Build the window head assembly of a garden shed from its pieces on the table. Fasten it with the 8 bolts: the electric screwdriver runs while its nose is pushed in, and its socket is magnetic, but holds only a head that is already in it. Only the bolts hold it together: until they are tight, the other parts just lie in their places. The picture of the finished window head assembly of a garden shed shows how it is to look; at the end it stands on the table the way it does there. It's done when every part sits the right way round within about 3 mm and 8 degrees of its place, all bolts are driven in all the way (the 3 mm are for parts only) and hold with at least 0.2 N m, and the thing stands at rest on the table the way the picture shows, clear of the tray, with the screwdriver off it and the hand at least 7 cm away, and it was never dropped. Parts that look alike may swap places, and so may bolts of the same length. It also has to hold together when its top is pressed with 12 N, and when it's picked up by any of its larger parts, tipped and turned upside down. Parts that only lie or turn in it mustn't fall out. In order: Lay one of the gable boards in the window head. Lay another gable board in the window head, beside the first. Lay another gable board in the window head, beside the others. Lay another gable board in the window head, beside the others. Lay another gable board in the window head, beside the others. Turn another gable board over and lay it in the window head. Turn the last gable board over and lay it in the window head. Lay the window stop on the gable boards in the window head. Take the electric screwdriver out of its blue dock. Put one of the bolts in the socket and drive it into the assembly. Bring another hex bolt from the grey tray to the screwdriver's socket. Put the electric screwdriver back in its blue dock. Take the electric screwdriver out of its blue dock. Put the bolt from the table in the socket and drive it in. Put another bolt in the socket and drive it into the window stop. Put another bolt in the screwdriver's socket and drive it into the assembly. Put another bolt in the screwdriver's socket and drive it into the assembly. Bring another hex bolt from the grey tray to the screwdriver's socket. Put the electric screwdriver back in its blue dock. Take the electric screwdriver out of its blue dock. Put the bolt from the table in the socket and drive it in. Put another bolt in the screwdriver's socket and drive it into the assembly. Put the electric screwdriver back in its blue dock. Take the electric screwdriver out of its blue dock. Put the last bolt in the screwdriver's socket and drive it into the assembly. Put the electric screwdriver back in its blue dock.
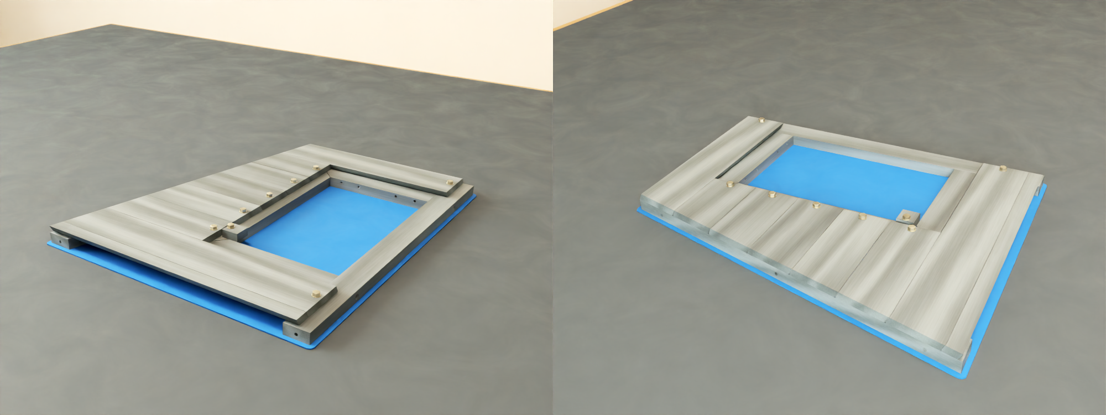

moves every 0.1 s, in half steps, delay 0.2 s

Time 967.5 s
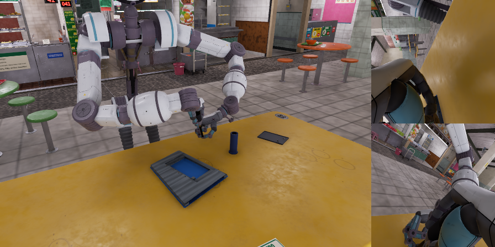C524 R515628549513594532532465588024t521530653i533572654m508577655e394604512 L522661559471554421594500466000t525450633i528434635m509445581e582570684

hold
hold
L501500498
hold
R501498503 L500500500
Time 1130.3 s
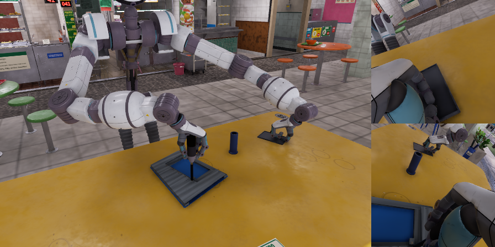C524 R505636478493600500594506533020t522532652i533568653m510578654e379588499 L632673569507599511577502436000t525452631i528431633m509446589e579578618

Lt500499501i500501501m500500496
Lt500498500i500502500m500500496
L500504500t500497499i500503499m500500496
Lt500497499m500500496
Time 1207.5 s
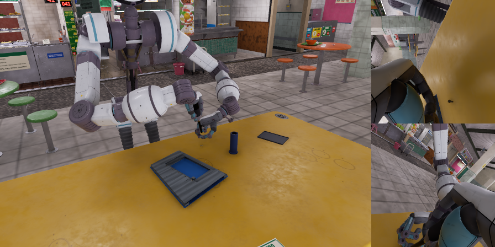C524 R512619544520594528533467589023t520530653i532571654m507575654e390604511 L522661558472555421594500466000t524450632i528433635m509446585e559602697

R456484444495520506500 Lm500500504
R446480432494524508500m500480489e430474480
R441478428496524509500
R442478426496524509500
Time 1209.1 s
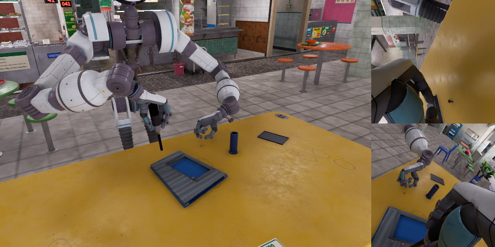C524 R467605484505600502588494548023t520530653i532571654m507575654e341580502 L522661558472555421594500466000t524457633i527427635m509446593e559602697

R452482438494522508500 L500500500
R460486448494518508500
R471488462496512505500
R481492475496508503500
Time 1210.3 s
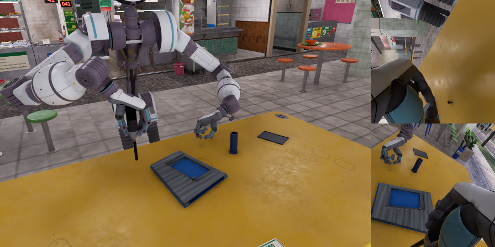C524 R452600464496600497596504526023t520530653i532571654m507575654e333574503 L521661558471564429592498461000t524457633i527427635m509446593e564599690

L494492493528516482500
L493490492529518485500
L492488489529518485500
L490490489529518485500
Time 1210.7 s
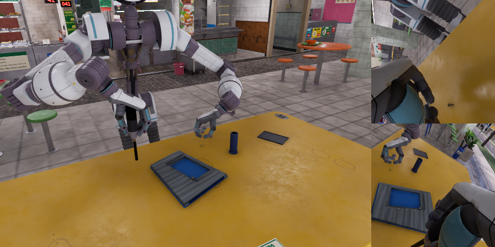C524 R452600464496600497596504526023t520530653i532571654m507575654e333574503 L520660558474580447587496451000t524457633i527427635m509446593e569599677

L490492489529520485500
L488494488529520485500
L487494485528520487500
L485494484528522487500
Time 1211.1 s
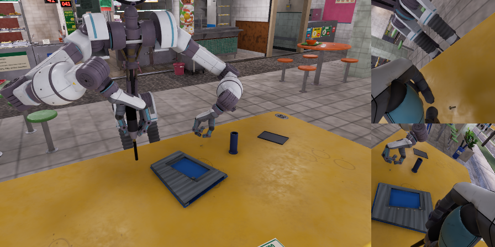C524 R452601464496600497596504526023t520530653i532571654m507575654e333574503 L519658556478592468579498438000t524457633i527427635m509446593e570602659

L484496486527522486500e491508407
L483498485526524488500e496496405
L484500483527524489500e499486404
L484504483527524490500e497482403
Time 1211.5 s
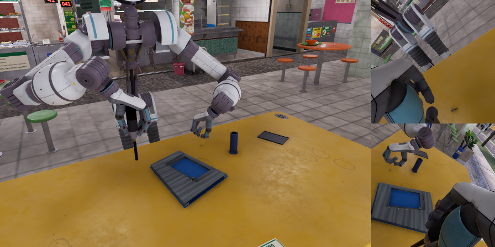C524 R452600464496600497596504526023t520530653i532571654m507575654e333574503 L516657554484598490568504427000t524457633i527427635m509446593e569603640

L482508483525526490500e492482405
L481512484524526491500e487482410
L482518487522528491500e483484415
L487524494514528489500e486484431
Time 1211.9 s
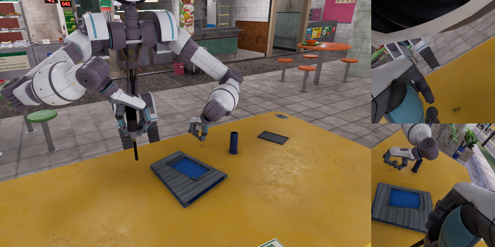C524 R452601464496600497596504526023t520530653i532571654m507575654e333574503 L513659552492599512554514417000t524457633i527427635m509446593e567600619

L493528510502528487500e500478462
L501522522491522487500e518468491
L504512529484514488500e531460510
L502504523480506491500e533460515
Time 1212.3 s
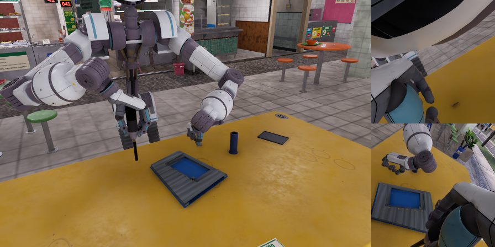C524 R452601464496600497596504526023t520530653i532571654m507575654e333574503 L512664552504598519537516409000t524457633i527427635m509446593e567594610

L500502513484502492500e524468511
L498502504491500496500
hold
L500500500
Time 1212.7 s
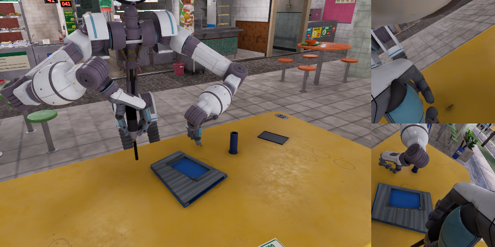C524 R452600465497600497596504526023t520530653i532571654m507575654e333574503 L512665556512599506533502406000t524457633i527427635m509446593e572588612

hold
hold
hold
hold
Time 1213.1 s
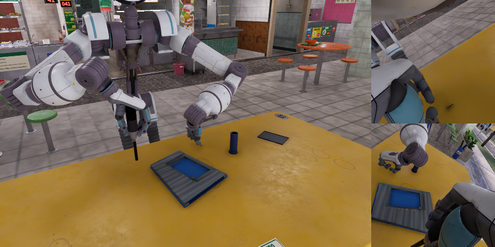C524 R452600464497600497596504526023t520530653i532571654m507575654e333574503 L512666555512599506534502406000t524457633i527427635m509446593e572588612

Le507484490
Le513466482
Le513458477
Le513456477
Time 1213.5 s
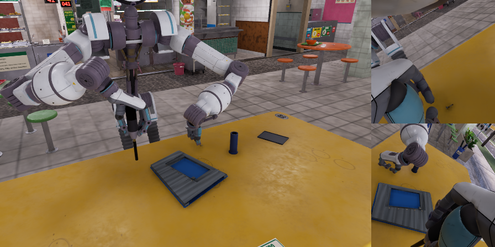C524 R452601464496600497596504526023t520530653i532571654m507575654e333574503 L512666555512599506534502406000t524457633i527427635m509446593e573585610

Le511456476
Le509456476
Le507454475
Le505466480
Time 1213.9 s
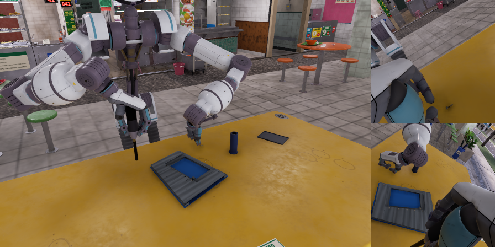C524 R452600464497600497596504526023t520530653i532571654m507574654e333574503 L512666555512599506533501406000t524457633i527427635m509446593e576575605

hold
hold
hold
hold
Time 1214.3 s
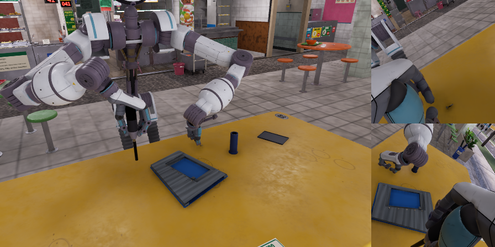C524 R452601464497600497596504526023t520530653i532571654m507574654e333574503 L512666555512599506534502406000t524457633i527427635m509446593e576571602

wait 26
Ri498486494
hold
hold
hold
hold
hold
hold
hold
hold
hold
hold
hold
hold
hold
hold
hold
hold
hold
L503502504
Ri498486495 L508504506500496500500
L516508508500492500500
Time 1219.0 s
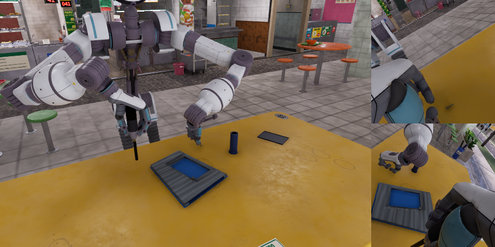C524 R452600464497600497596504526023t520530653i532571654m507574654e333574503 L513666555512599506534502406000t524457633i527427635m509446593e576571603

L524514509500488500500
L526518510500488500500
L524520511500490500500
L514518507
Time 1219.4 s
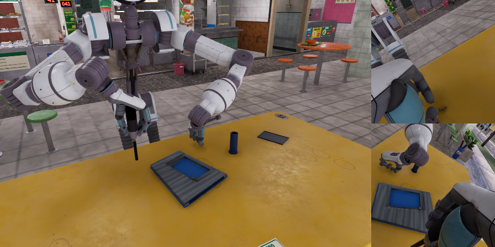C524 R452600464497600497596504526023t520530653i532571654m507575654e333574503 L517669557511599507541502409000t524457633i527427635m509446593e578572607

L507514503
hold
L500502500
hold
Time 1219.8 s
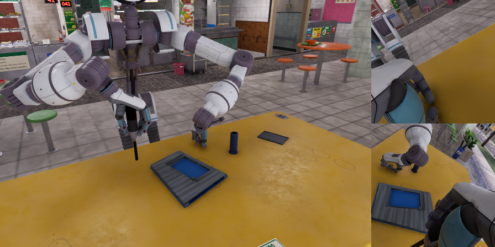C524 R452600464497600497596504526023t520530653i532571654m507575654e333574503 L519672558511599507543502410000t524457633i527427635m509446593e578573609

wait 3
L500504500
L500508500
L500512500
L500512500
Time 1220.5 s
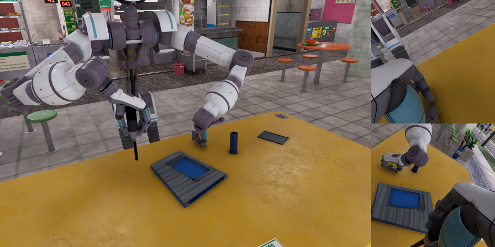C524 R452600464497600497596504526023t520530653i532571654m507575654e333574503 L519672558511599507543502410000t524457633i527427635m509446593e578573609

L499510502
hold
L499506502
L499504502t499501502i499500501
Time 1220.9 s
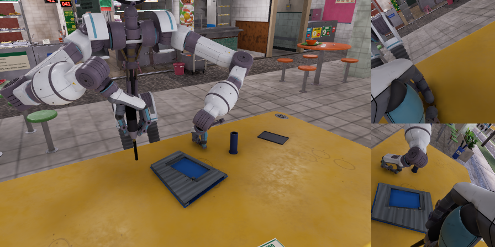C524 R452600465497600497596504526023t520530653i532571654m507575654e333574503 L519673558511599507543502410000t525456632i527427635m509446593e578574609

hold
hold
L499504502t500501501
R500496500 Lt500498499i500502499m500500499
Lt500496498i501504498m500500496
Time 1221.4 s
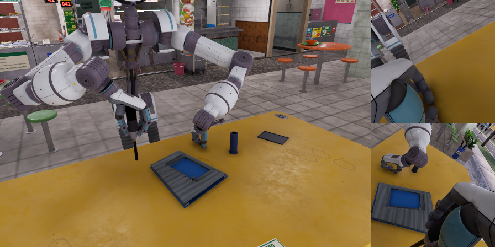C524 R452601465497600497596504526023t520530653i532571654m507575654e333574503 L519673558511599507543502410000t525457633i527427635m509446593e578574609

L499502502t500495498i501505498
Lm500500496
L500502500t500497500m500500496
Lt500498500i500502500m500500496
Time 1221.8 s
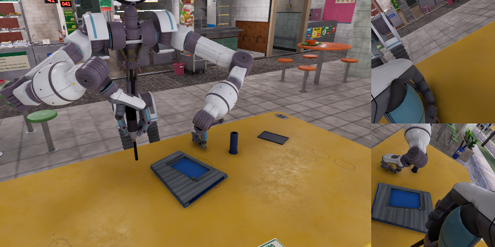C524 R452600464497600497596504526023t520530653i532571654m507575654e333574503 L519674558511599507543502410000t525452631i528432633m509446588e578574609

Lt500498500m500500496
L500502500t500498500i500502500m500500496
L500504500m500500496
Lt500499501i500500501m500499497
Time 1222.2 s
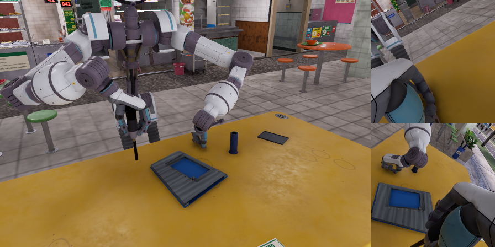C524 R452600464497600497596504526023t520530653i532571654m507575654e333574503 L519674558511599507543502410000t525451631i528433633m509446584e578574609

Li500501500m500499499
Lt500499500
Lt500499500m500500501
Lm500500502
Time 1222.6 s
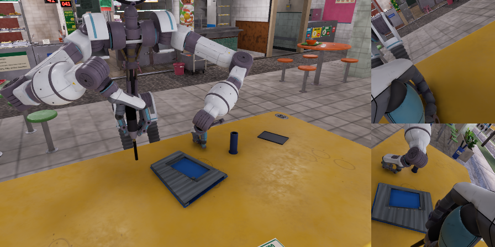C524 R452600464497600497596504526023t520530653i532571654m507575654e333574503 L519674558511599507543502410000t525451631i528433634m509445581e578574609

hold
Lm500500502
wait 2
Le468624578
Le468624578
Le468624578
Le468624578
Le468624578
Li500501500e468624578
Le468624578
Le468624578
Le468624578
Le468624578
Le468624578
Le468624578
Le468624578
Le468624578
Le468624578
Le468624578
Le468624578
hold
L501502503
L501500503
L502492501m500500499
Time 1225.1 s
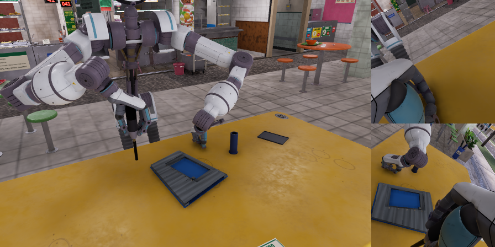C524 R452600464497600497596504526023t520530653i532571654m507575654e333574503 L519674558511599507543502410000t525451631i528433634m509445584e578574609

L500482500t500498500i500501500m500500497
L500474504495494497500
L503472512486486496500
L504474515479482492500i500502500
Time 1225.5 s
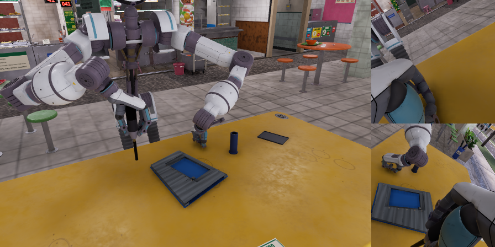C524 R452600464497600497596504526023t520530653i532571654m507575654e333574503 L519671558511599507543501410000t525450632i528433634m509445582e579572610

L505480513476478491500
L502486510474476490500
L501490507475476493500
L500492504473478496500t500498499
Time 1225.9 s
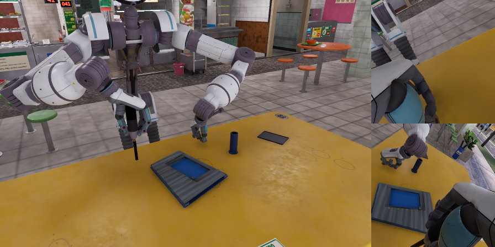C524 R452600465497600497596504526023t520530653i532571654m507575654e333574503 L520666560518598493555484418000t524450632i528433635m509445581e584568622

L501494503472478498500
L501494503471478502500
L501494503471478506500e515482567
L503494504473480511500
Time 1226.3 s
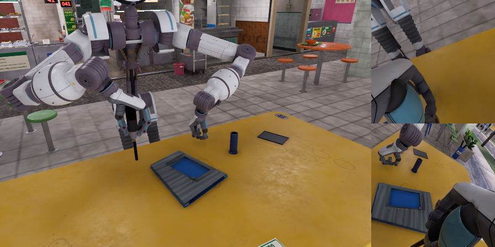C524 R452600464497600497596504526023t520530653i532571654m507575654e333574503 L521664560524594477567467434000t524450632i528433635m509445581e587566635

L504494502473484516500
L504494500473486520500
L506494501473488525500
L508496502474492527500
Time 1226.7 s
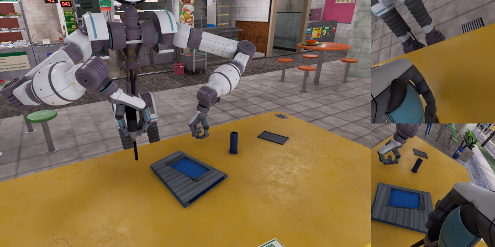C524 R452600464497600497596504526023t520530653i532571654m507575654e333574503 L521663560519589460580462454000t524450632i528433635m509445581e590562650

L508498502476496528500
L508498502475498530500
L508500502475498530500
L507502503477500531500
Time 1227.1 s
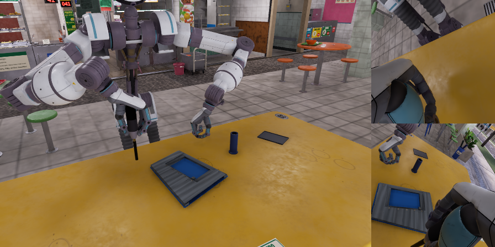C524 R452600465497600497596504526023t520530653i532571654m507575654e333574503 L521662559506584447588471463000t524450632i528433635m509445581e590558664

L507502503477502529500i500502499
Rm500480490 L508502502476502528500
L508502502476502528500
L506502501480502524500
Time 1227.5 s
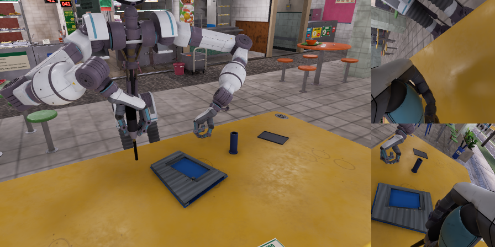C524 R452600464497600497596504526023t520530653i532571654m508575654e333574503 L522661559488574434593485467000t524450632i528434635m509445581e588558673

Rm499481490 L503502499485502517500
L501502498488502512500
L499502497491500509500e490524517
L500500500492500507500e484534525
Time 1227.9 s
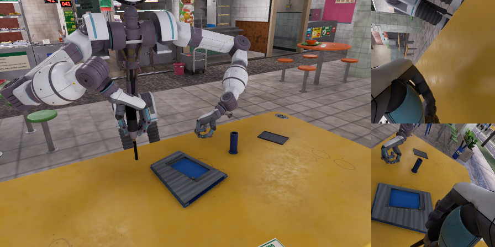C524 R452600464497600497596504526023t520530653i532571654m508575654e333574503 L522661559477562425594496467000t524450632i528434635m509445581e587560677

Rm499480490 L498502504492502507500e480538528
L501500503492502507500e477540529
L504502502496500505500e482534525
hold
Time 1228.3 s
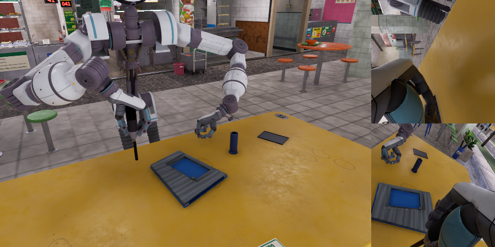C524 R452600464497600497596504526023t520530653i532571654m508575654e333574503 L522661559472556422594499466000t524450632i528434635m509445581e583568683

hold
hold
L499500502
hold
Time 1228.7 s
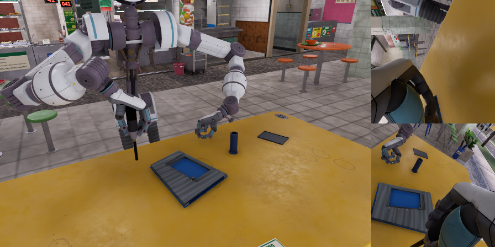C524 R452600464497600497596504526023t520530653i532571654m508575654e333574503 L522661559472555421594500466000t524450632i528434635m509445581e582570684

hold
hold
R505498504
R509500513501496498500
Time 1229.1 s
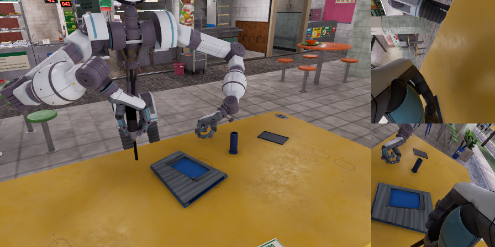C524 R452600464497600497596504526023t520530653i532571654m508575654e333574503 L522661559472555421594500466000t524450632i528434635m509445581e582570684

R517502526502490496500t504532490
R528504540503486495500
R544506561505482494500
R555506575506476492500
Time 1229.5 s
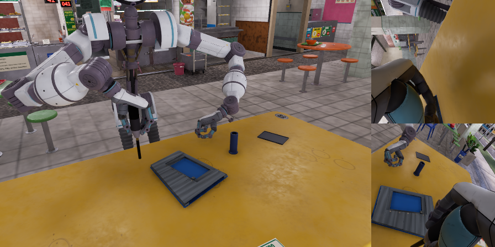C524 R456601470499600498595501532023t521530653i532572654m508575654e335576503 L522661559472555421594500466000t524450632i528434635m509445581e582570684

R562506580506474492500 L500500500499500502500
R562506580506474492500
R560506579506476492500e547524498
R559506576507476490500
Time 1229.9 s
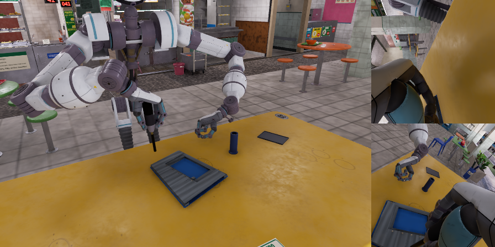C524 R469603487505600503587494549023t521530653i532572654m508575654e344583502 L522661559471554421594501466000t524450632i528434635m509445581e582571684

R558504578507476490500t503532490
R559508581506474492500
R563506578506476492500
R563506576507476490500e564524501
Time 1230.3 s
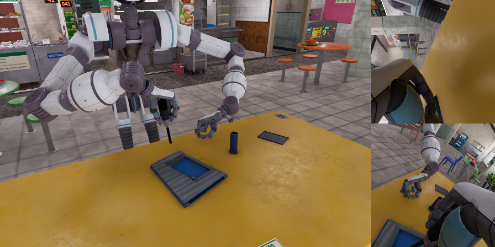C524 R482605504511599508575486564023t521530653i532571654m508574654e356589502 L522661559471554421594501466000t524450632i528434635m509445581e582571684

R561504577507474490500
R558504578507474490500
R556506577507474490500
R555512577507474490500
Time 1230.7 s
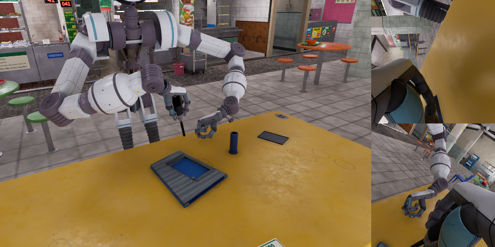C524 R496607521516597516561478576023t521530653i532571654m508574654e370594503 L522661559471554421594501466000t524450632i528434635m509445581e582571684

R555518575507472490500
R552526569507470490500
R543532558507474490500e559522521
R531536546506480492500
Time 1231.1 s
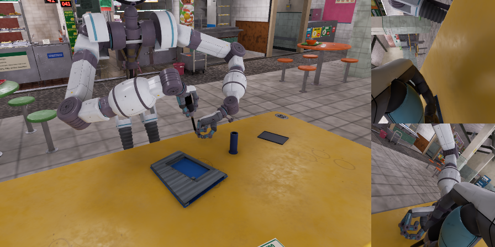C524 R508611538518595525541470586023t521529653i532571654m508574654e386601508 L522661559471554421594501466000t524450632i528434635m509445581e582571684

R518534528502488496500
R508528515
R504516506
R501506503
